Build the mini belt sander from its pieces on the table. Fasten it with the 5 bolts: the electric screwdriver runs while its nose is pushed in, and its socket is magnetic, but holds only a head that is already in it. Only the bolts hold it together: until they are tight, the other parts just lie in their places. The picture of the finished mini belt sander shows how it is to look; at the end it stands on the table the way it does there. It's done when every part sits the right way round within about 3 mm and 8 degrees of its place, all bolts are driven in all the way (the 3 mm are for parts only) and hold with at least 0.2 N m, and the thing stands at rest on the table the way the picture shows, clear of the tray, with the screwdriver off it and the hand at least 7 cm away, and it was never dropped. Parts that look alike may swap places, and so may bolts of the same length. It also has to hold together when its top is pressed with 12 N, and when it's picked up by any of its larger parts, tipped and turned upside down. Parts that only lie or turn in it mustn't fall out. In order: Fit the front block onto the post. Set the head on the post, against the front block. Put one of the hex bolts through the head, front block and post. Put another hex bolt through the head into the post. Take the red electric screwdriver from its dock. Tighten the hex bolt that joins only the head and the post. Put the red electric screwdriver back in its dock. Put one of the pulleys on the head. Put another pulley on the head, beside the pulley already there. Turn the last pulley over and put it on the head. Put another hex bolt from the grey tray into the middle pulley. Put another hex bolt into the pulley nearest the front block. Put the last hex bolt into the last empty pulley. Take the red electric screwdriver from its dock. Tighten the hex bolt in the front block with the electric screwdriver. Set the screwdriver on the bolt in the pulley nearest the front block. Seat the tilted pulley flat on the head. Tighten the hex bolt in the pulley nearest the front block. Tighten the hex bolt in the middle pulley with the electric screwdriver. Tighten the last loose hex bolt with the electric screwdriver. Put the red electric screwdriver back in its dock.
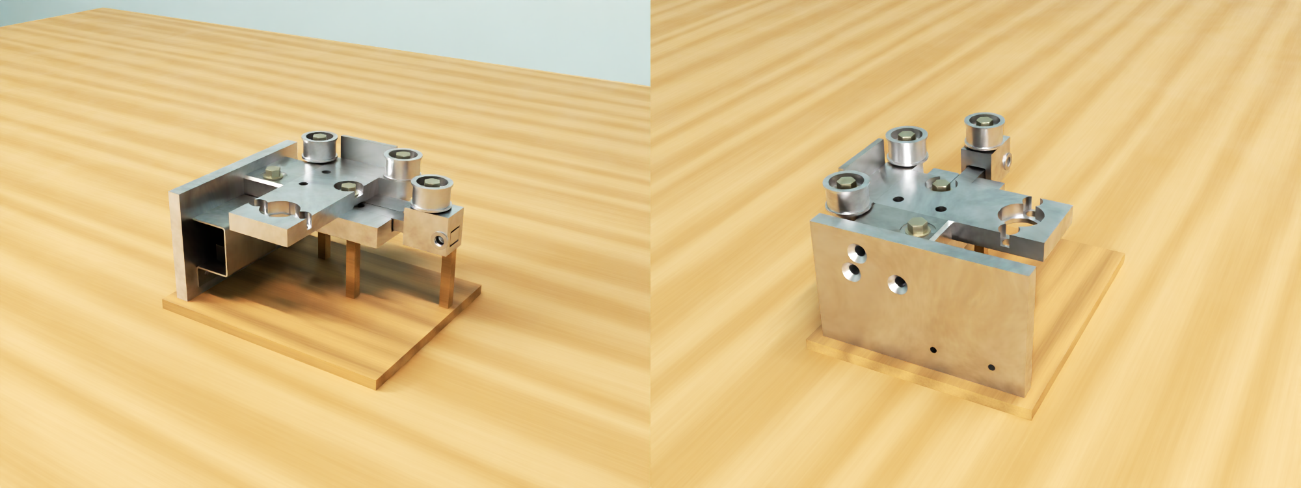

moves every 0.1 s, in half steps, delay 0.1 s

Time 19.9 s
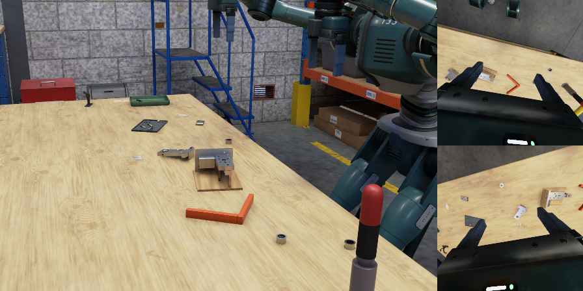C518 R507538634500600502532502405110e539515691 L565547550500600502533502406110e612516496

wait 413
B502496504
B506490510
B510483517
B513477523
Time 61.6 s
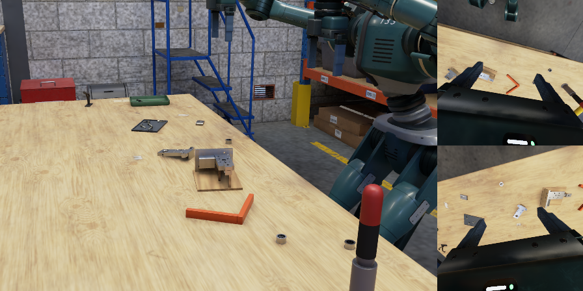C518 R504538633500600502534502406110e534515691 L564547551500600502535502406110e612516498

B516472528
B519468532
B521466534
B522464536
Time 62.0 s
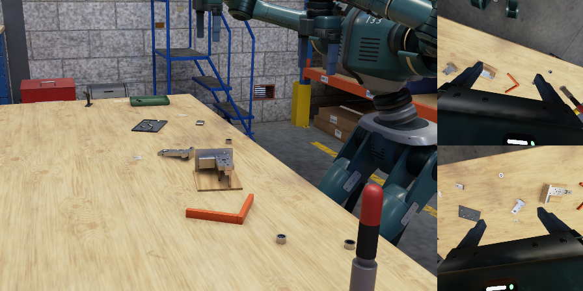C518 R492538630500600502542502409110e517515691 L559547554500600502544502410110e612516505

B521465535
B520466534
B518470531
B516473527
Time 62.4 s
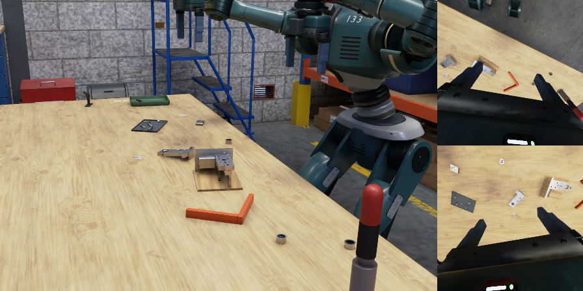C518 R480538626500600502550502413110e503515689 L554547556500600502551502414110e611516511

B512479522
B509485516
B505492509
hold
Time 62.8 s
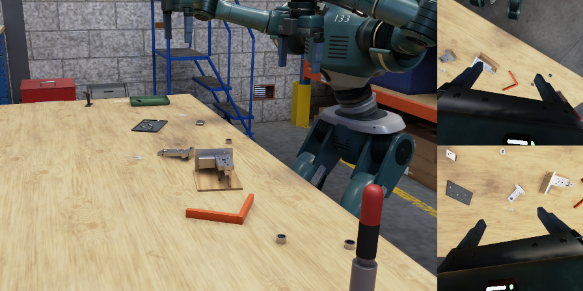C518 R472538623500600502555502417110e489515687 L550547557500600502556502417110e610516517

hold
hold
hold
hold
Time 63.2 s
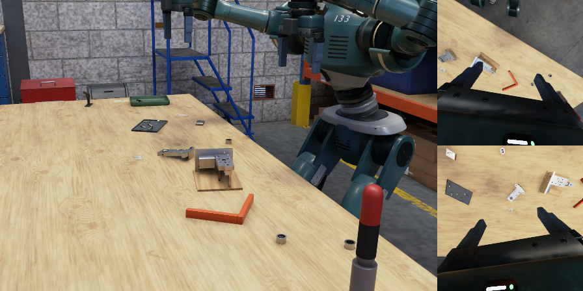C518 R473538623499600502555502417110e489515687 L551547557500600502556502417110e610516517

hold
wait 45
R500500497496500495462
R504502492488498487500e500502510
R508504487478496474500
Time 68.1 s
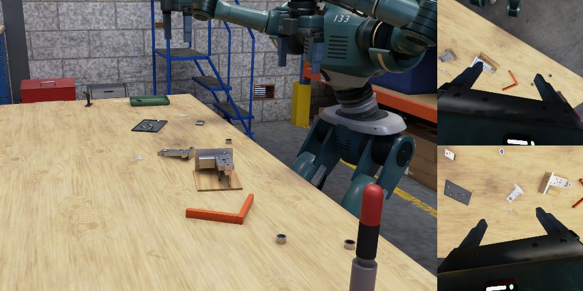C518 R473538622502600500555499417100e489515687 L551547557500600502556502417110e610516517

R511506482469494461500
R512506476462492456500
R512504479461494454500
R510500480460496452500
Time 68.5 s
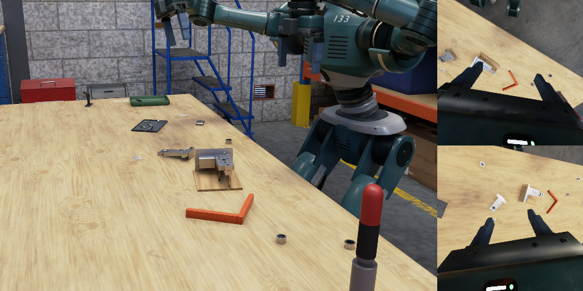C518 R475539618533591475553461425072e488522690 L550547557500600502556502417110e610516517

R509498481462500451500
R505496484464506452500
R501494487469512451500
R496492491471516450500
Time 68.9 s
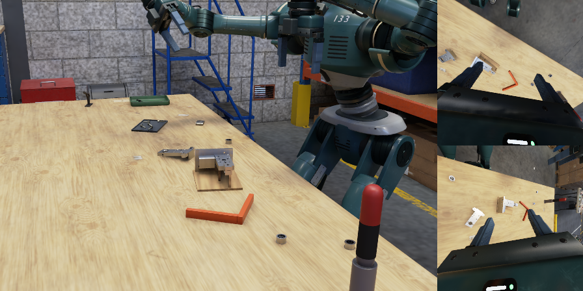C518 R477538614559565453531428438072e487532692 L550547557500600502556502417110e610516517

R491490494472520449500
R487488499476524451500
R483488500481528450500e510538540
R480490503483532450500
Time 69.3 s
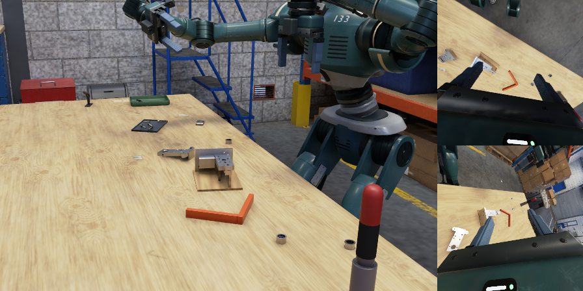C518 R474536614567532433492413451072e489542698 L550547557500600502556502417110e610516517

R476492505484534452500
R474498509486536453500
R474506512488538454500
R473514515492540456500
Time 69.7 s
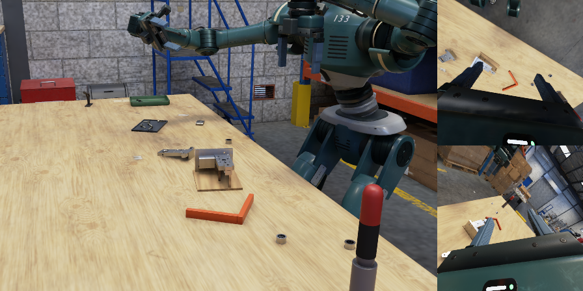C518 R469535615553503415452419467072e493550711 L550547557500600502556502417110e610516517

R470518517495540456500
R467522519498542457500
R465528523499544458500
R469532528500544460500
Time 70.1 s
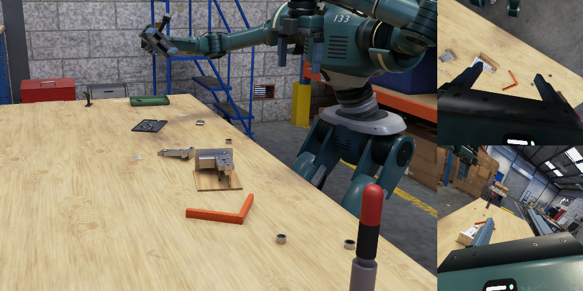C518 R463539618524489403422438488072e501553725 L550547557500600502556502417110e610516517

R470538530502544459500
R472542533502546459500
R474546536503546460500
R481550539506544464500
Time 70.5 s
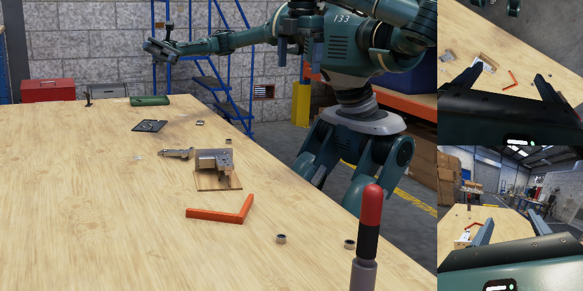C518 R457547625488489401408463515072e510551737 L550547557500600502556502417110e610516517

R487552539507540465500
R488552538508536467500
R490554537509534468500
R493556538508534470500
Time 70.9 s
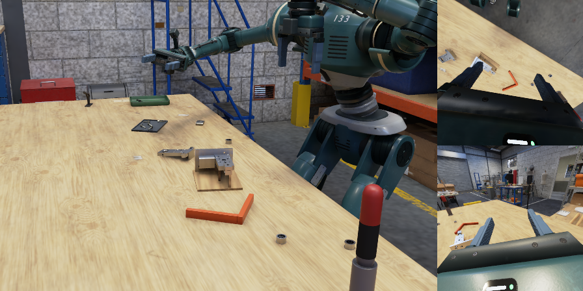C518 R454555631463498407409482536072e516550743 L551547557500600502556502417110e610516517

R496560542508536467500
R496564552511540465500e552558514
R499568560513542461500
R507572564512542459500
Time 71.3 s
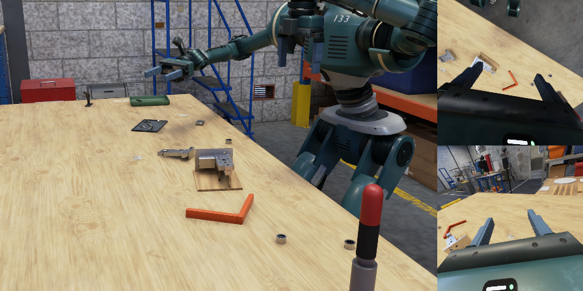C518 R453570642439519423422502562072e528561748 L551548557500600502556502417110e610516517

R514570567512542459500
R521568569514542458500
R524566569514540455500
R529566573516538454500e522504506
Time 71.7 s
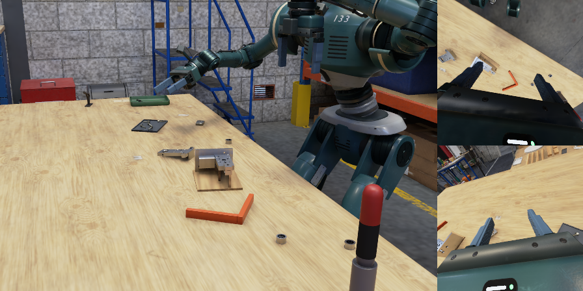C518 R456584656430546445446516583072e536567749 L551547557500600502556502417110e610516517

R534566577516538454500
R540564578516536451500
R542558578516534451500
R544552580518530450500
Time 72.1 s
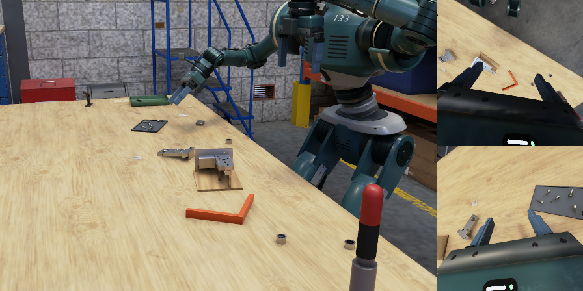C518 R462596670438570466472520594072e540566751 L551547557500600502556502417110e610516517

R546546583517528448500
R548540586517526445500e504486509
R552538588516524444500
R554534587516522444500
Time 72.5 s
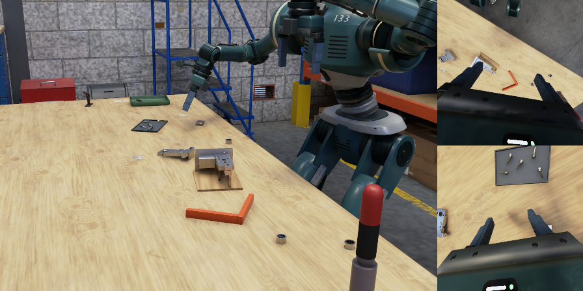C518 R474607690468594487500514599072e542562754 L551548557500600502556502417110e610516517

R552532581515520449500
R546528566512518456500
R533526545509514468500
R513524521505506484500
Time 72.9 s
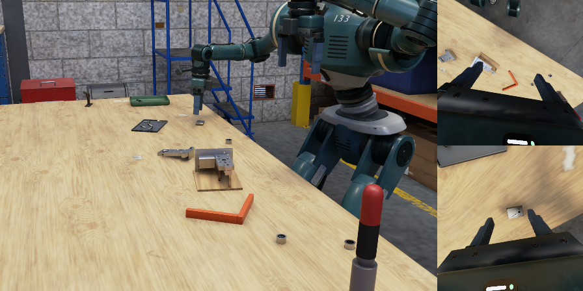C518 R482613703495600496514504599072e543561755 L551547557500600502556502417110e610516517

R502520506
R499510498
hold
hold
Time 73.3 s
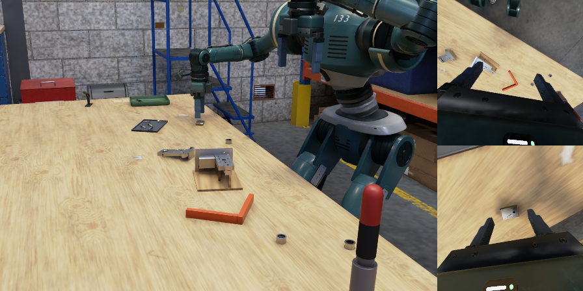C518 R483616704500600498515502599072e542560755 L550547557500600502556502417110e610516517

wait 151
R500502500500500500486
R500510500
R500520500
R499528498500498500500
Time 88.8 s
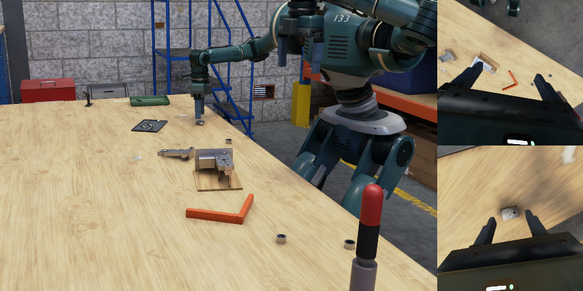C518 R483618704500600498515502599058e542560755 L551547557500600502556502417110e610516517

R500532497
R500526497
R502518499
R500510500
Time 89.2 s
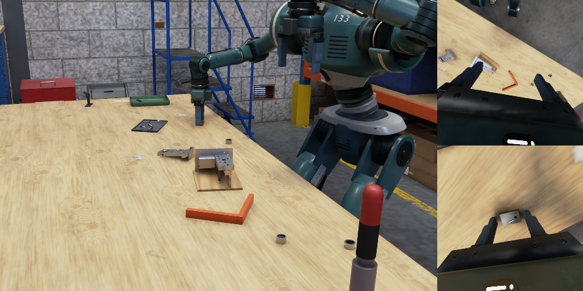C518 R484623704500600498514502599058e541561754 L550547557500600502556502417110e610516517

hold
hold
R501500502500500500460
R501500502500500500460
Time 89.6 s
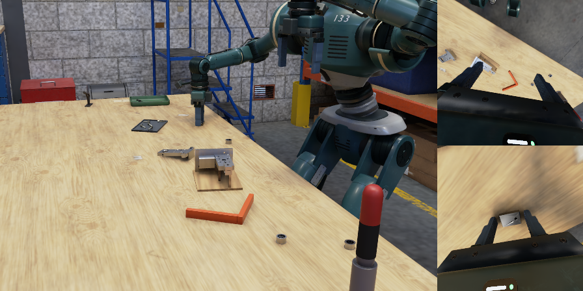C518 R483624704500600498514502599056e542561754 L550547557500600502556502417110e610516517

R500500500500500500460
R499500498500500500460
R500500500500500500490
R500500500500500500490
R500500500500500500490
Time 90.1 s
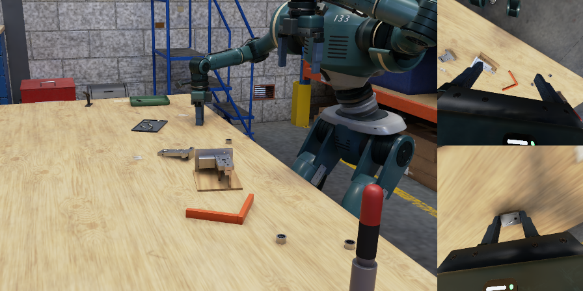C518 R484624704500600498514502599041e542561754 L550547557500600502556502417110e610516517

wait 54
R500496500
R502486499
R500470497500500503500
R492446489495506506500
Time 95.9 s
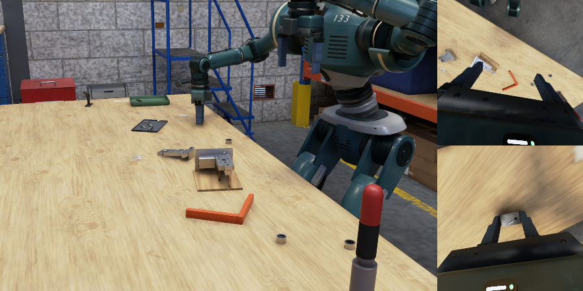C518 R484621704499600498514502599041e542561754 L550547557500600502556502417110e610516517

R481430477490512510500
R459436458481524521500
R442452441472534530500
R431458434467538536500
